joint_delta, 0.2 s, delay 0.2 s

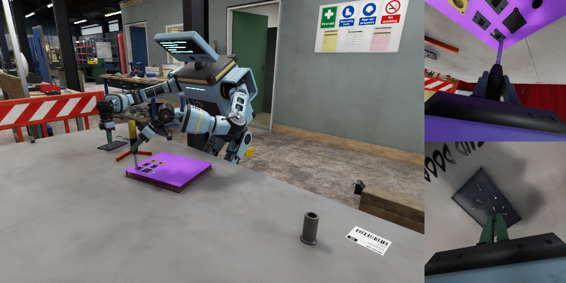R joints 98 36 -69 74 -109 93 -138, 609 -269 40, 0 0 -100, 12 99 0, 7. L joints 89 37 -49 85 70 -63 -9, 688 185 141, 51 -48 -71, 69 73 -1, 30. Torso joints 368. Base. Camera 1184 1174 523, -66 -68 -32, -71 70 0

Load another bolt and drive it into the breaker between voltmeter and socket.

R498500499501499498501502 L497501500502498504500470 B500500500
